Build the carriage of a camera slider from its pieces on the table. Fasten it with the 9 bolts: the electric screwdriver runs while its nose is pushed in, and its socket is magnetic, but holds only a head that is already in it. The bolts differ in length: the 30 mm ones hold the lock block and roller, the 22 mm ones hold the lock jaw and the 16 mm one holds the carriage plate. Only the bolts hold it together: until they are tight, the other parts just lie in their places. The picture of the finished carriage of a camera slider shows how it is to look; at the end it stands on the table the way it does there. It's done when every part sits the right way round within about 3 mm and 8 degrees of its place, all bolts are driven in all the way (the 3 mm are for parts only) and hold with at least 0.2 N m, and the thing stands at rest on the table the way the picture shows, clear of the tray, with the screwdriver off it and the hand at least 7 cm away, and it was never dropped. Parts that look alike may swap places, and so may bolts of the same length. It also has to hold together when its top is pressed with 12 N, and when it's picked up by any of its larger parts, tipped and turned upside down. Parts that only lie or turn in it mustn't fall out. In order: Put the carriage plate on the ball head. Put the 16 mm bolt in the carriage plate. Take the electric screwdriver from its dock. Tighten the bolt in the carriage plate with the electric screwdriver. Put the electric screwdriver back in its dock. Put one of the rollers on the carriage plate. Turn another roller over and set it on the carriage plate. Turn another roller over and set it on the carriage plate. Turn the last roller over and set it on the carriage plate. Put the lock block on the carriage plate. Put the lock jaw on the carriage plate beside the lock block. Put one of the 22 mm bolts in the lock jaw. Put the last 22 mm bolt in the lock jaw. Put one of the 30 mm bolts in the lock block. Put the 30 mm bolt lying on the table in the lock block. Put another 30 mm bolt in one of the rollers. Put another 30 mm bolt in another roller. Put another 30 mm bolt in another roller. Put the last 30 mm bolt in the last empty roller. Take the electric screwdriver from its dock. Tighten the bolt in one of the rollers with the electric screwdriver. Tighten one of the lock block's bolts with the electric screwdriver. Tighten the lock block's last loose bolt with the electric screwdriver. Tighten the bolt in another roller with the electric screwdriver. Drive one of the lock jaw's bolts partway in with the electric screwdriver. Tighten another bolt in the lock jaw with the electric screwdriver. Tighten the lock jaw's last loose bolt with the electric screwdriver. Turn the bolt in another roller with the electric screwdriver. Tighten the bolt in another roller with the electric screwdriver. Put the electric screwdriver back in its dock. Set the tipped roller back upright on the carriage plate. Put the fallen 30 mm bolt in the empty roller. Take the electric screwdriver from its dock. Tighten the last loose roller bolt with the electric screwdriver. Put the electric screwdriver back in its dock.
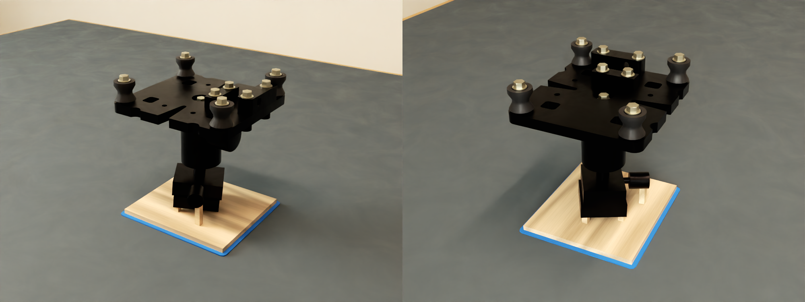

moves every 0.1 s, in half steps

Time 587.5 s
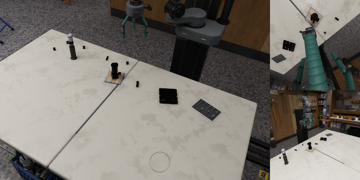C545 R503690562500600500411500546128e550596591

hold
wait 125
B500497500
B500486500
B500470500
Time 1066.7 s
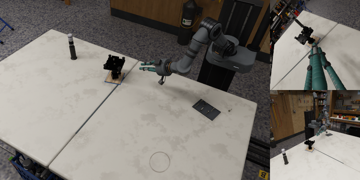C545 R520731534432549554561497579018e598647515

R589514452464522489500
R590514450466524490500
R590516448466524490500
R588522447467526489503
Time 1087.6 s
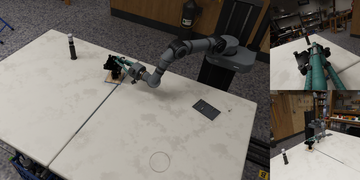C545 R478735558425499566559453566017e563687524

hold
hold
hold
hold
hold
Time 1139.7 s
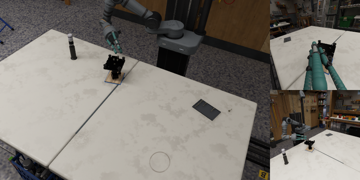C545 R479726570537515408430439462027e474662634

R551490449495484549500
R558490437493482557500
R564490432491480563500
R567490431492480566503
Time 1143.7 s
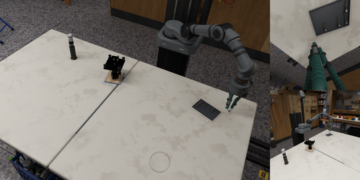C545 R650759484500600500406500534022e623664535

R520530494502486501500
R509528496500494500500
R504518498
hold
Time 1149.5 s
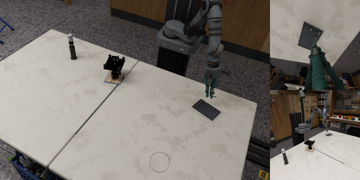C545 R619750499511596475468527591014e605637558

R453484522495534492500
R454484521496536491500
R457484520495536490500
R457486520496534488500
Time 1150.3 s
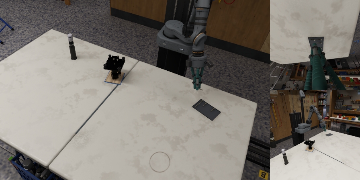C545 R600743508513592462522535591014e595629572

R458488521497532482500
R457490520497532482500e491498525
R457490520497530482500
R458488521497530482500
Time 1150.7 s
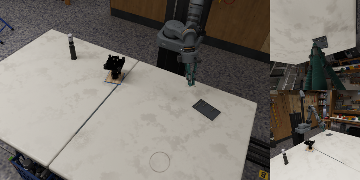C545 R590740512516588456547532582014e592628578

R457488520497532482500e492498521
R457488520496532481500
R458488521496530481500
R456488522497530482500
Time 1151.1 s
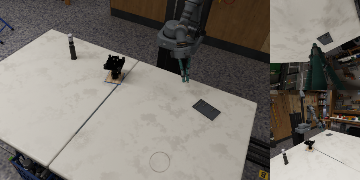C545 R581737517517584449569526567014e589628582

R454490521498530480500
R456490522497530479500
R457490520497530479500e485508512
R457490520498530480500
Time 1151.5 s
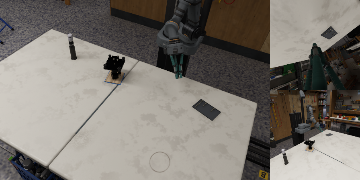C545 R571735522518580443586516549014e586628585

R457488520498530480500
R457488520498530477500e472504511
R457492520499528476500
R456494524499528476500e466508509
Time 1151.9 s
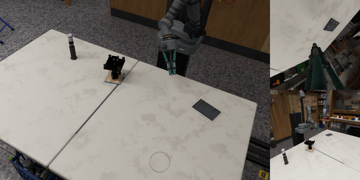C545 R562732526518576437596500529014e580629587

R453492518499528476500
R458490518499524476500
R457490520498524473500
R456494522498524473500
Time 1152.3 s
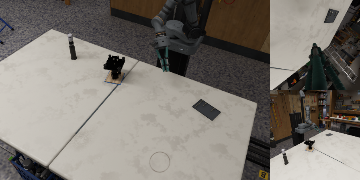C545 R553730531519571433598482509014e573630588

R454494521499524471500
R456494522499522471500
R458494521498522470500
R455492519498522470500
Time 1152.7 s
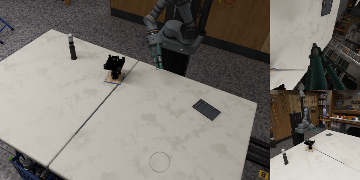C545 R544729536522566428592461493014e561633590

R455492519498522470500
R455492519498522470500
R455494519496522472500
R458494518498522473500
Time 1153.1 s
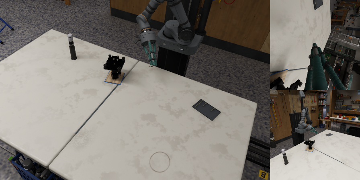C545 R534727540524559423579442479014e550636592

R458494518499522471500
R457492520498522470500
R456494522498522470500
R456494522498522470500
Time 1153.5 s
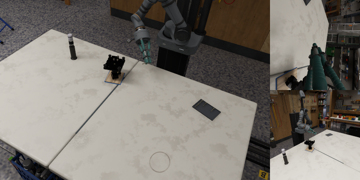C545 R525726544523553419559426469014e541639596

R457494520499520468500
R457494523499518468500
R457496523499518468500
R456496522500518467500
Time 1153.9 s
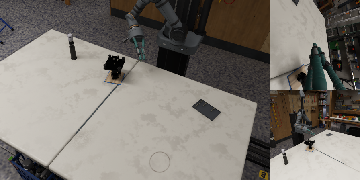C545 R515725549523547415535414462014e531643601

R454496521500516467500
R454498521500514467500
R454498521500514467500
R456498522500514467500
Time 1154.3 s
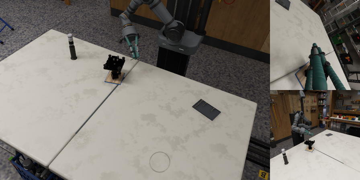C545 R505724554525541412508409460014e521647605

R457498523500512467500
R457498523498512466500e457534523
R456498522499512464500
R456498522499512464500
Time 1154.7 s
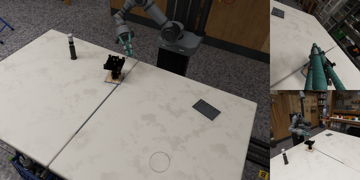C545 R496724558527534410480410460014e511654610

R456498522498510466500
R457500523498512466500
R456498522499512464500
R457496520501512465500
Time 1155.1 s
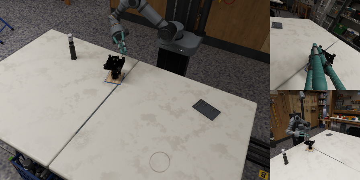C545 R487723563528526408454419464014e501660615

R455496519500512467500
R455496519498512466500
R457498520498512466500
R457500520501512465500
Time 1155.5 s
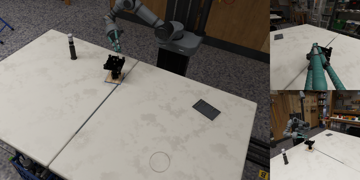C545 R477722568526519405432434468014e494666620

R459500519500512467500
R464504515498510473500
R474506512498508480500
R487504506
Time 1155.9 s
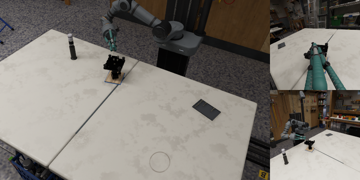C545 R469723571523513404418449474014e489671625

R497500501501502498500
R501500498
hold
hold
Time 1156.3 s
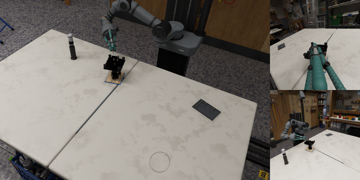C545 R469723571522513403417450474014e489671625

R500506500
R499518497498502499500
R500520496
R501512498
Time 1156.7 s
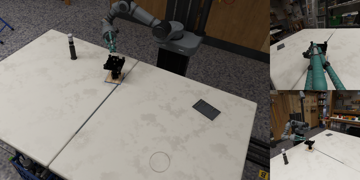C545 R469726571522512403417450475014e488674625

hold
hold
hold
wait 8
R500502500
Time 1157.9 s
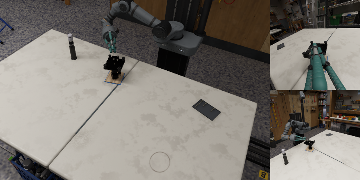C545 R469726571522512403417450475014e488674625

R500506500501500498500
hold
R500504500
R500504500
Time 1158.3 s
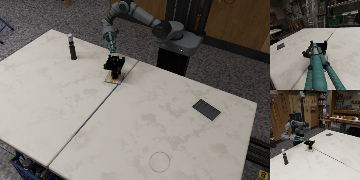C545 R469727571522513403416451475014e488674625

hold
R500502500
R500502500
R500502500
R500502500
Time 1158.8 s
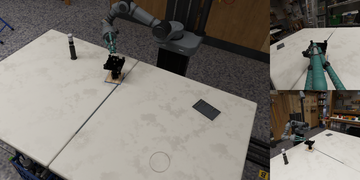C545 R469728571522513403416451475014e488675625

R500502500
R500502500
R500502500
R500502500
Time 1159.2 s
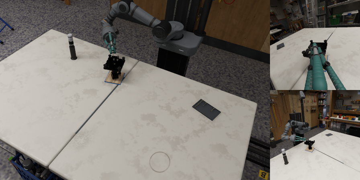C545 R469728571522513403416451475014e488675625

R500502500
R500502500
R500502500
R500502500
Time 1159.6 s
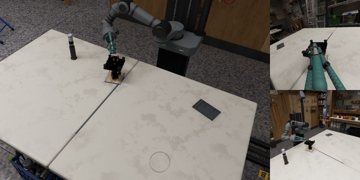C545 R469729571522513403416451475014e488675625

R499502502
R499502502
R500502500
R498502499
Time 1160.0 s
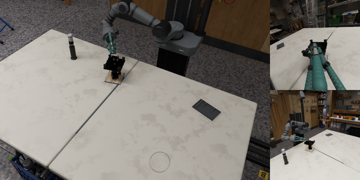C545 R469729571522513403416451475014e487676626

R500502500
R501502498
R500504500
hold
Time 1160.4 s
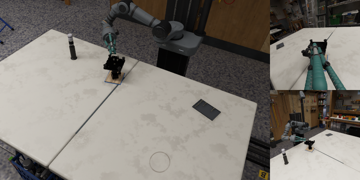C545 R469730571522513403416451475014e487676626

hold
hold
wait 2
Re460466527
hold
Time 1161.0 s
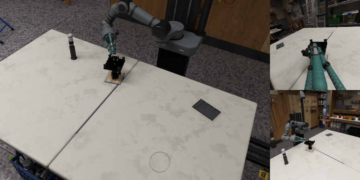C545 R469730570522512403417451475014e484673627

R498502506501500498500
hold
hold
hold
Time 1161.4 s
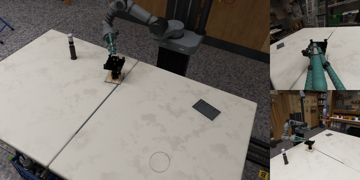C545 R469730571522513403416451475014e482672629

hold
hold
hold
hold
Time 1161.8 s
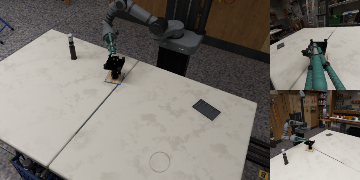C545 R469730571522512403416452475014e482672629

hold
hold
hold
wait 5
R500502500
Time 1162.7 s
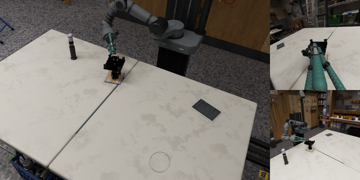C545 R469730571522512403416452475014e482672629

R498506499
R498510499
R500510500
hold
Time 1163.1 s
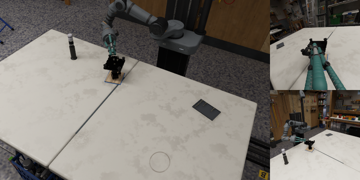C545 R469732571522512403416452475014e481673629

hold
hold
hold
hold
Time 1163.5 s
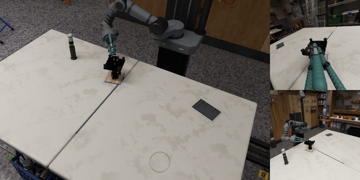C545 R469732571522512403416452475014e482673629

R500500500500500500514
R500498500500500500513
R500496500
hold
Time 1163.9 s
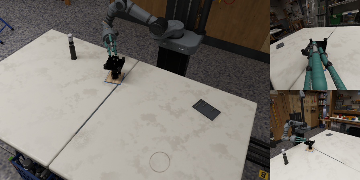C545 R469731571522512403416452475027e482673629

hold
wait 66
R498496506
R495488518
R497478524499498502500
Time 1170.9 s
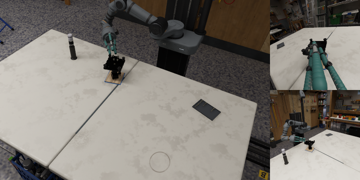C545 R468729573522512403416451475027e482672630

R502470515496494507500
R511472497492488516500
R523482482488478526500
R534490469485470535500
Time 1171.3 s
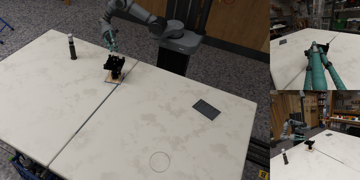C545 R472724572532511406428438469027e481669629

R541494462481466542500
R547494456478460550500
R553492450475456555500
R555492447474454557503
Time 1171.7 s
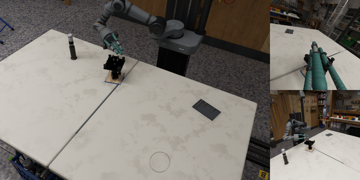C545 R482723562555512418468412465028e478669618

R555492447475454558500
R554492449475454558500
R553494450475454558495
R554496451474452557500
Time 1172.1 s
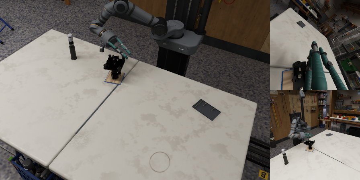C545 R493722551573527437519404480025e481662601

R555498450472452556500
R554498451468452551500
R554496456465448544500
R549494463460446537500
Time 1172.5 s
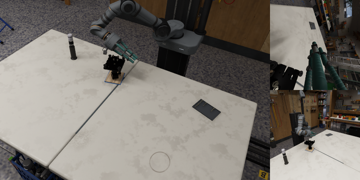C545 R505721541580543458553417518026e490654585

R546496465458444530500
R544496471455442526503
R546496472455440523500
R545498474456440522496
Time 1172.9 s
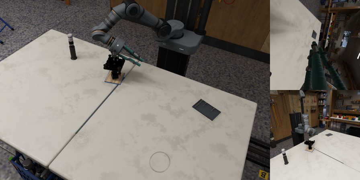C545 R515720535585549480548442565029e495653573

R543498473457440520500
R543498473456440522500
R544498471456440522500
R546498472454440521500
